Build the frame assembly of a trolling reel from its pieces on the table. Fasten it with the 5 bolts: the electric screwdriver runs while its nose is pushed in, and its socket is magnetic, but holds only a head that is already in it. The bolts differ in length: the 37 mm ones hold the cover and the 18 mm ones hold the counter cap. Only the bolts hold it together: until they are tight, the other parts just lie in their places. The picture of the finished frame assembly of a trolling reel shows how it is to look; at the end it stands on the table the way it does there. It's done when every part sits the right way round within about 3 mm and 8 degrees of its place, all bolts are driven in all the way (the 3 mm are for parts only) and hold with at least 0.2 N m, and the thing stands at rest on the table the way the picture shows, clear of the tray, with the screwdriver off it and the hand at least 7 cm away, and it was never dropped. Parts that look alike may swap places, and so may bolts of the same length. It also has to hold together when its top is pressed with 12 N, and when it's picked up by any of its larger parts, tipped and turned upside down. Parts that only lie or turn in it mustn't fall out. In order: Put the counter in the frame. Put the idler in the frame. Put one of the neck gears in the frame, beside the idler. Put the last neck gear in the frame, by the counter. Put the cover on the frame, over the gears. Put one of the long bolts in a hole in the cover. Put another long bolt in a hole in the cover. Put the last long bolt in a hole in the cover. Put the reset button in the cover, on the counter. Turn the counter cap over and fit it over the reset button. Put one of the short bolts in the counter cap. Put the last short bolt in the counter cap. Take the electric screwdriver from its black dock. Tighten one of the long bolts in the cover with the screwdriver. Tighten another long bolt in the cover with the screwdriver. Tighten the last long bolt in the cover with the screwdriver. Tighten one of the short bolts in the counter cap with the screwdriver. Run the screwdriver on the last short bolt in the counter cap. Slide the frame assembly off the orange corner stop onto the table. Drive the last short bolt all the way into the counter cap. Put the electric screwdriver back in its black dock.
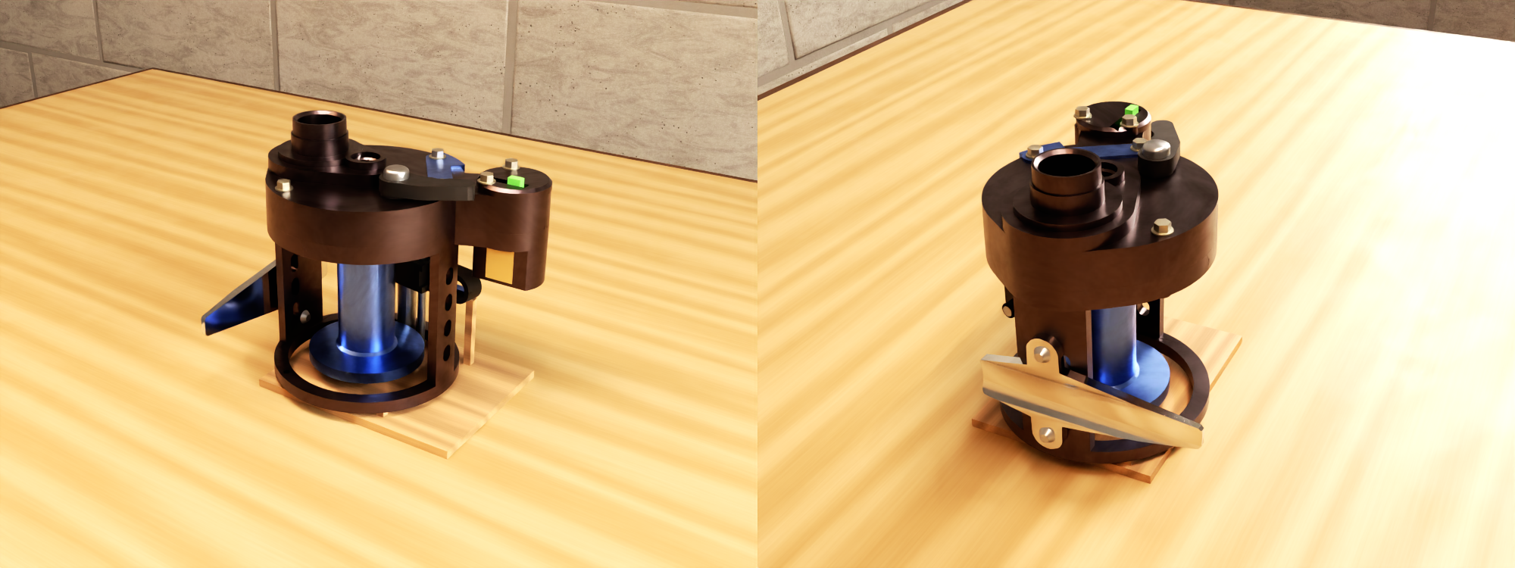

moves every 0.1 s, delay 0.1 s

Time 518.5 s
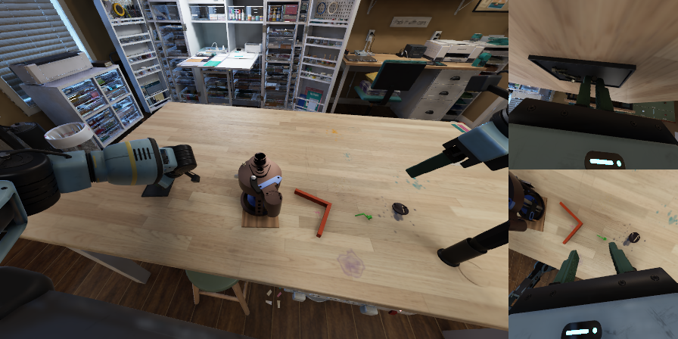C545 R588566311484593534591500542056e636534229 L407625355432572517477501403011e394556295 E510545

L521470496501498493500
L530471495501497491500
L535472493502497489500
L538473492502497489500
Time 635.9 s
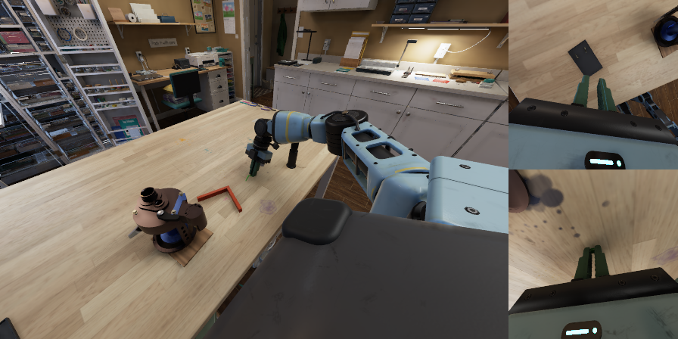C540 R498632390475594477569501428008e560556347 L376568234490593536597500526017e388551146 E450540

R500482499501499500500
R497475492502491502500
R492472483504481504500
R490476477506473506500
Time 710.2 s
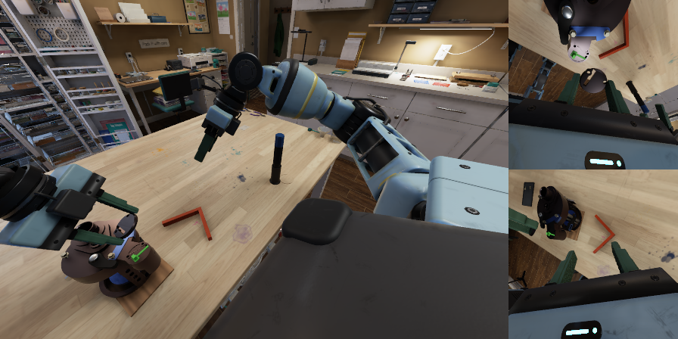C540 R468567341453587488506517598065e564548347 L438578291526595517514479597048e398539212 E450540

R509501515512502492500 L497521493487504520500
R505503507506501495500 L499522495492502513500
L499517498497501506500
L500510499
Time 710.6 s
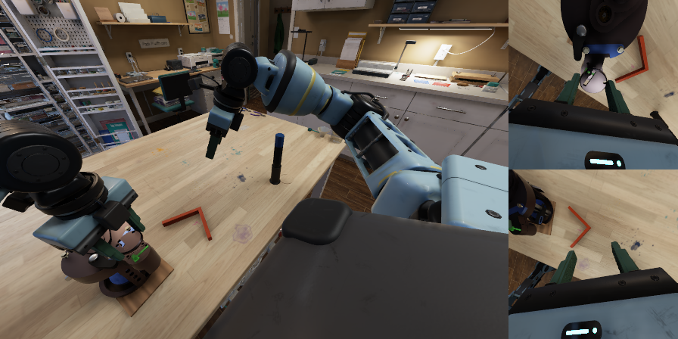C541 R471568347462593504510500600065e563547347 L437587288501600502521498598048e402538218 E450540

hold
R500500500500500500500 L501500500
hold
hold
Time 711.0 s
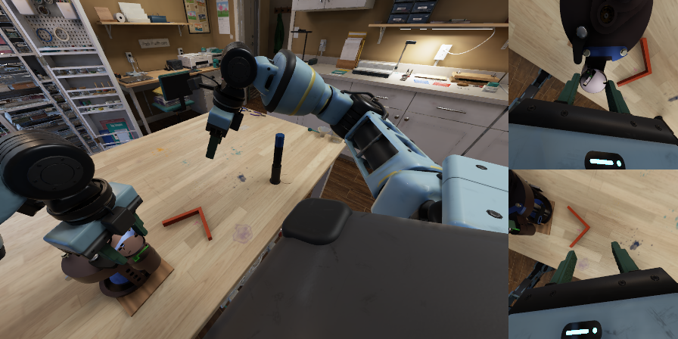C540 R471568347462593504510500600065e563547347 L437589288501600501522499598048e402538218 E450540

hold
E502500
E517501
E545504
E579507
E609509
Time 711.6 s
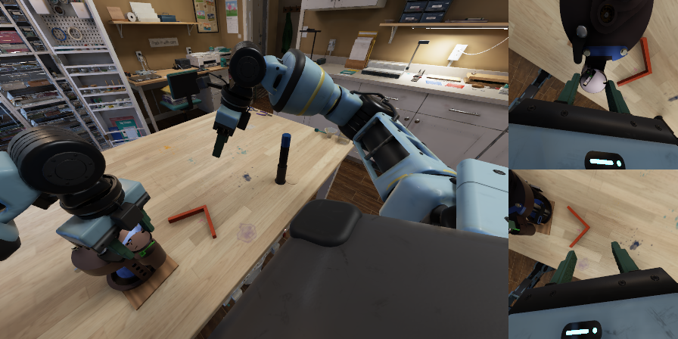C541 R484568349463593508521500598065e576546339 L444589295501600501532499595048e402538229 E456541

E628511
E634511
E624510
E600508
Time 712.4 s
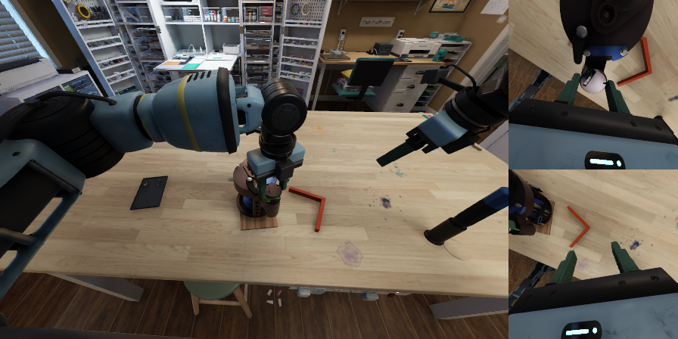C545 R580567321481593532586500551065e635545247 L513587313501600500591499541048e436537300 E504545

hold
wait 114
L500501500
L500502500500500501500
L500504500
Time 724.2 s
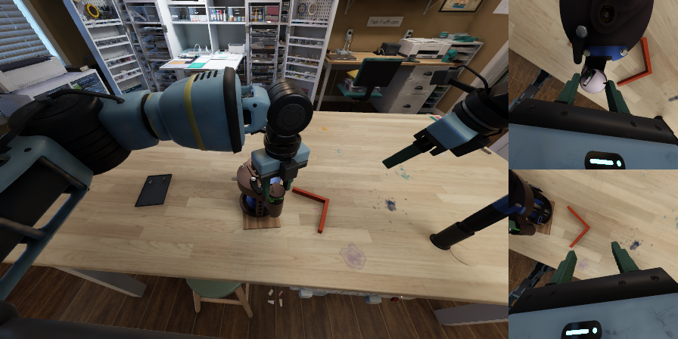C545 R580567320481593533586500550065e635545246 L514588313501600500592499540048e437537300 E504545

L501505500
L500505500
L499504500
L499504500
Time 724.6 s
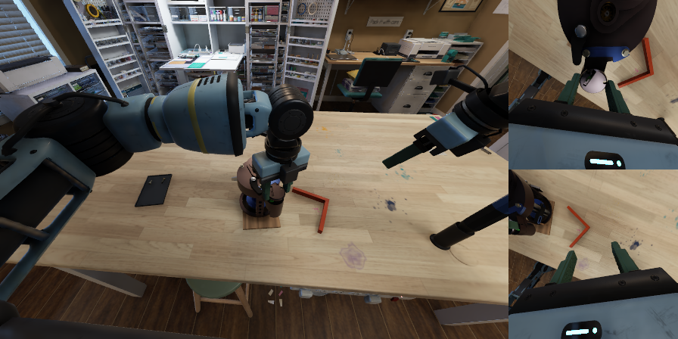C545 R580567320481593533586500550065e635545246 L514590313501600500592500540048e437538300 E504545

L500505500
L501505499
L501504499
L500503500
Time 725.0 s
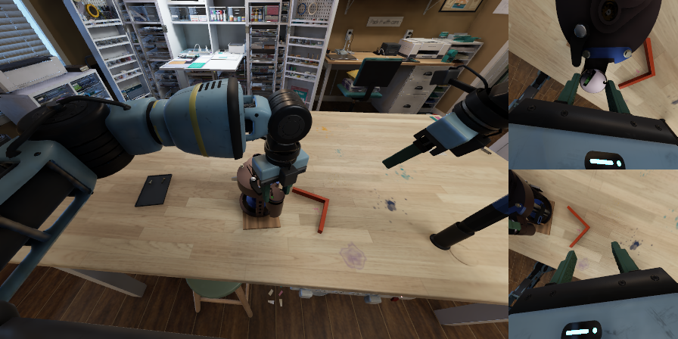C545 R580567320481593533586500550065e635545246 L514592313500600500592500540048e437539301 E504545

L500503501
L500503501
L500502500
L500502499
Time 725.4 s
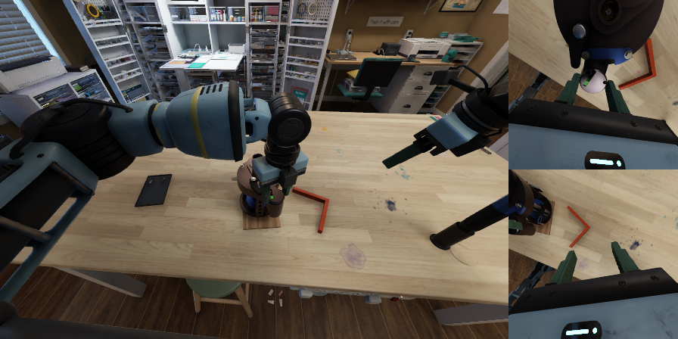C545 R580567320481593533586500550065e635545246 L514593313500600500592500540048e437540301 E504545

L499503499
L499503500
L500500500
hold
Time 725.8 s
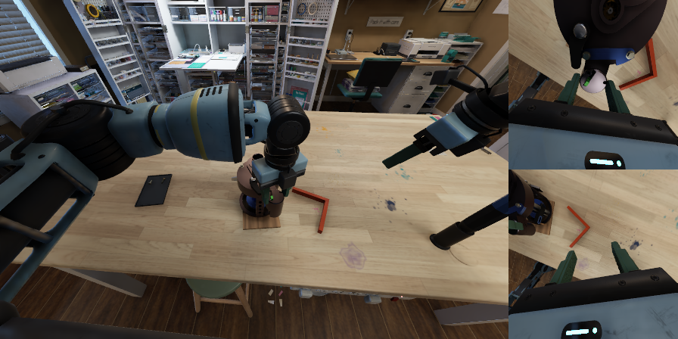C545 R580567320481593533586500550065e635545246 L514594313500600500592500540048e437540301 E504545

hold
hold
hold
hold
hold
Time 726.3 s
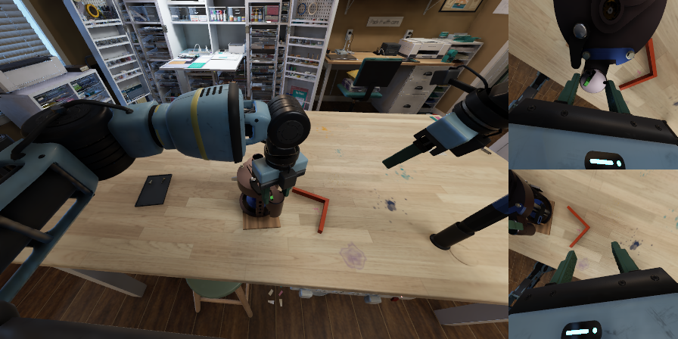C545 R580567320481593533586500550065e635545246 L514594313500600500592500540048e437540301 E504545

hold
L500500500500500500508
hold
hold
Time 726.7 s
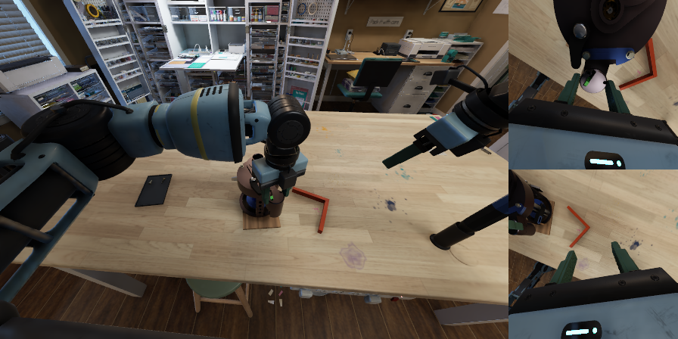C545 R580567320481593533586500550065e635545246 L514594313500600500592500540054e437540301 E504545

hold
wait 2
L500497501
L500491501
L501483500
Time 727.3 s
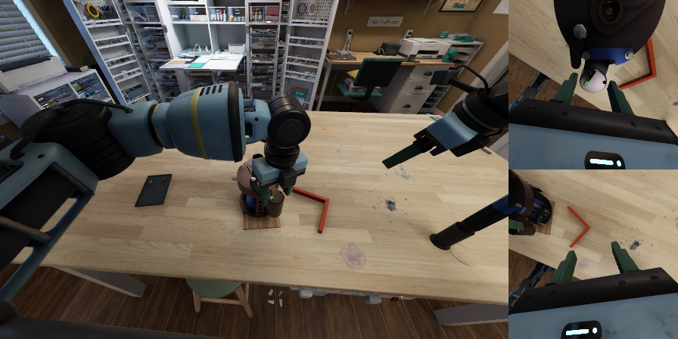C545 R580567320481593533586500550065e635545246 L514592313501600500592500540056e437539301 E504545

L501476500
L500474500
L499478500
L500485500
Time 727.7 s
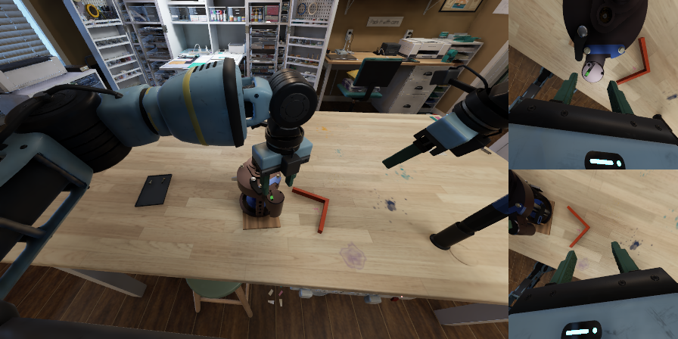C545 R580567320481593533586500550065e635545246 L514582313501600500592499540056e437534300 E504545

L500493500
hold
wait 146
B500503500
B500509500
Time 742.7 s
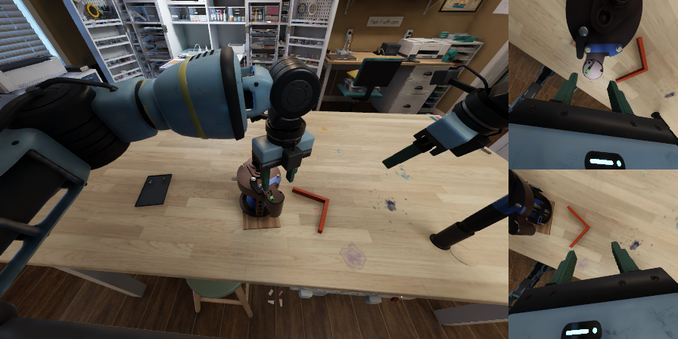C545 R580567320481593533586500550065e634545246 L514580313500600500592500540056e437533300 E504545

B500517500
B500524500
B500529500
B500529500
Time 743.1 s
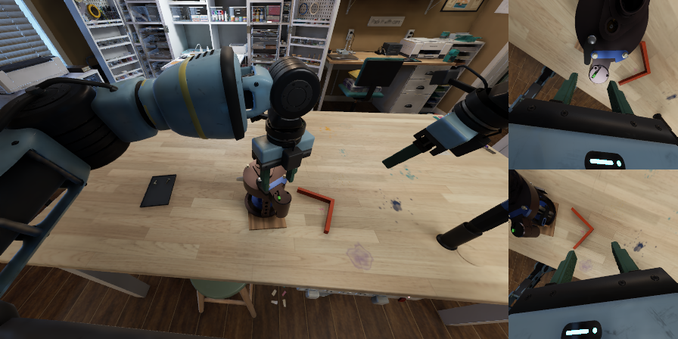C545 R580567320481593533586500550065e633545246 L514580313500600500592500540056e435533300 E504545

B500524500
B500517500
B500509500
hold
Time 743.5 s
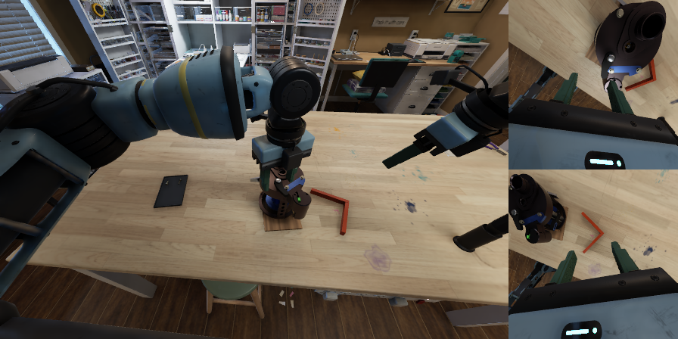C545 R581566320481593533586500550065e635545245 L514580313501600500592499540056e438533300 E504545

hold
hold
hold
hold
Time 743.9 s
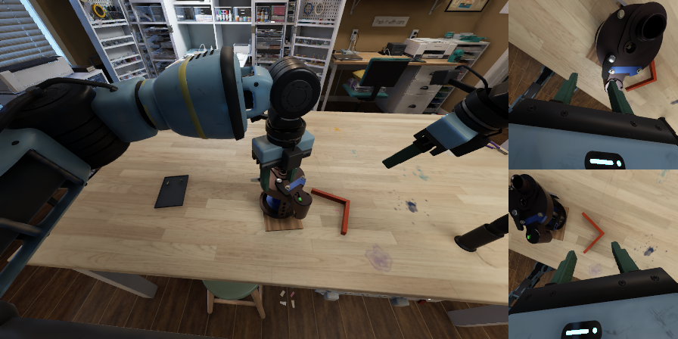C545 R580567320481593533586500550065e635545246 L514580313500600500592500540056e437534300 E504545

hold
hold
hold
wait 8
L499500500500501500497
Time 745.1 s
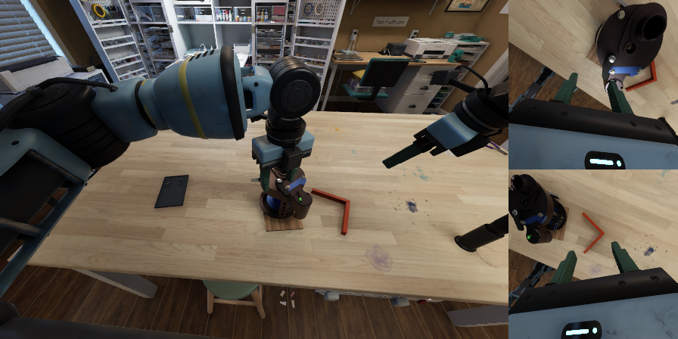C545 R580567320481593533586500550065e635545246 L514580313500600500592500540056e437533300 E504545

L494503502502506501500
L487507505504513501497
L479510509505521502500
L473512511507527503500
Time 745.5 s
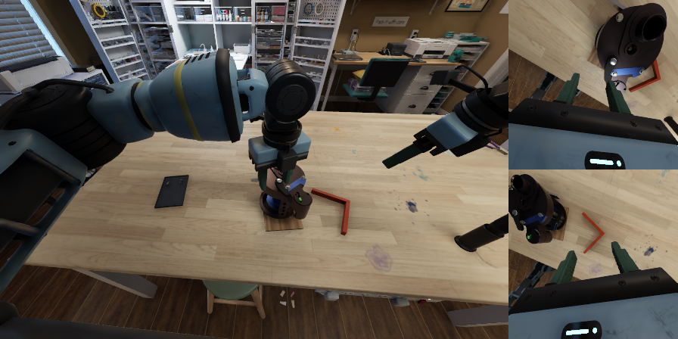C545 R580567320481593533586500550065e635545246 L510582314500600504596499526050e432535300 E504545

L470514511508530505500
L469514511508531506497e471502497
L471513511507529506500
L473512511506527506497
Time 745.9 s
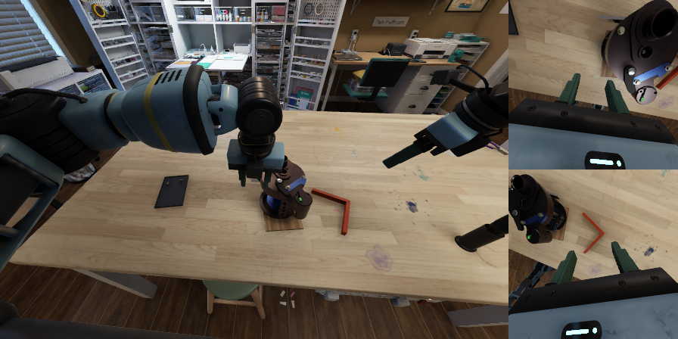C545 R580566320481593532586500550065e635545246 L496587319497599517598506482047e420536299 E504545

L472512511507528507500
L469513510507529509497e473500492
Re500497499 L470512509507528509500
L472511509506526509497
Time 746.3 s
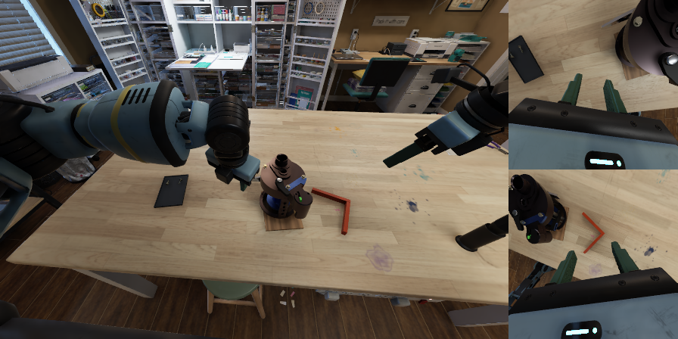C545 R580567320481592533586500550065e635545246 L484594324496596529580520444041e408538296 E504545

L471514510506526511500e477501491
L471511513508528512497
L471513511507527513500
L471514510505525513497
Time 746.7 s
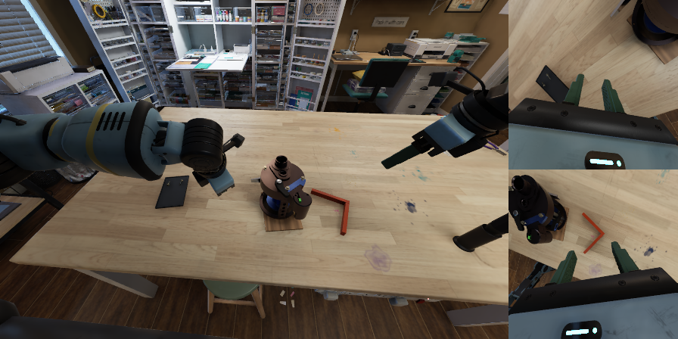C545 R580568320481593533586500550065e635545246 L471601329495591541547538420035e398540292 E504545

L471512511506525514500
L469512511507526516497
L471512511506525516500
L473512510505523516497e484498489
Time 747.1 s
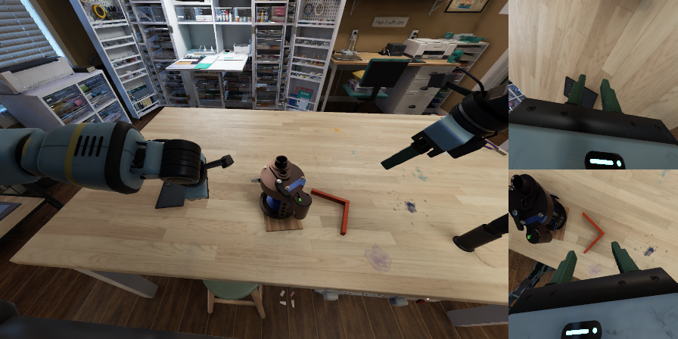C545 R581568320481593533586500550065e635545246 L457606334493585552503552415029e388540286 E504545

L472512510505523517500
L469512511506525519497
L468513511506525520500
L468513510506524521497
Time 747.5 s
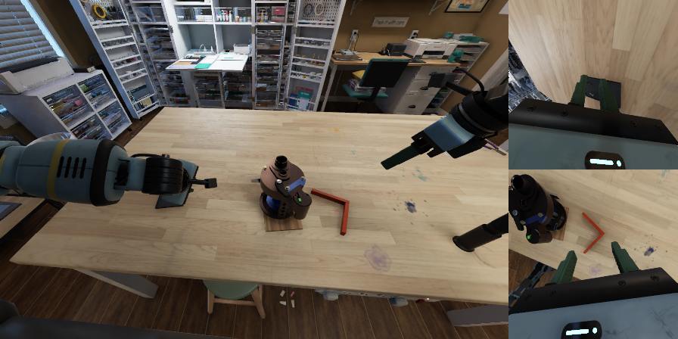C545 R581568320481593533586500550065e635545246 L444611339491578562459553426023e381540281 E504545

L469513510506524522500
L469514511506523523497e482514484
L468513511506522524500e481520482
L468513510505521524500e482519481
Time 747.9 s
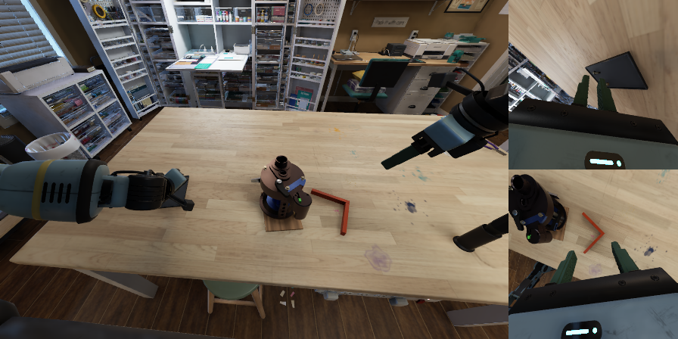C545 R581567320481593532586500550065e635545246 L430616343490569571420538452017e373544274 E504545

L470511511505520524500
L473512510505518523500e489512486
L479509508504514518500
L486506505503509512500
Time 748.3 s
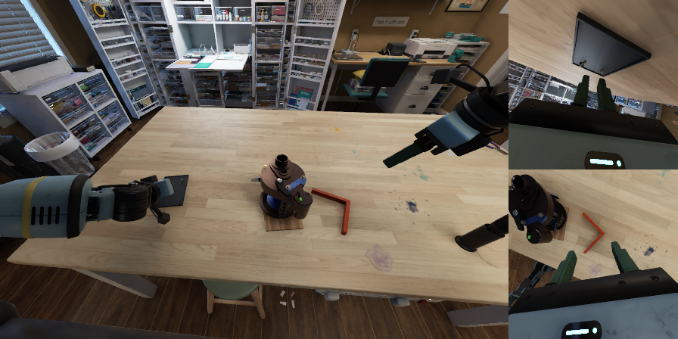C545 R580566320481593533586500550065e635545246 L418621348489560579402508480017e368549267 E504545

L493503502502505506500
hold
hold
hold
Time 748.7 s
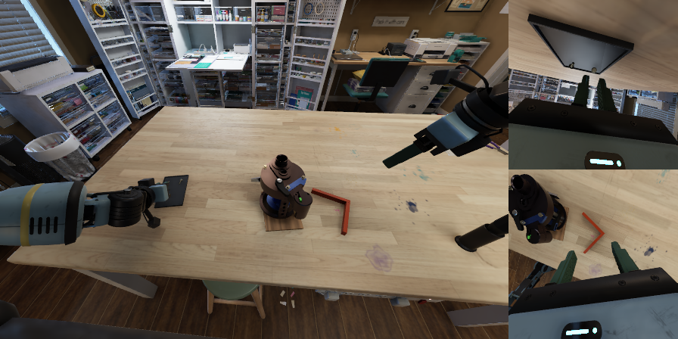C545 R580566320481593533586500550065e635545246 L415622349490557581401501487017e368550267 E504545

hold
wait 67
L500501502
L499504507
L499508512
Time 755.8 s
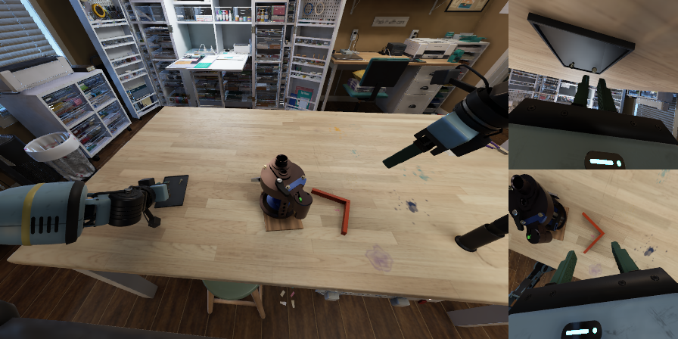C545 R580566320481593533586500550065e635545246 L415623350490557581401501487017e368550268 E504545

L499509513
L499509513
L498508511
L498507509
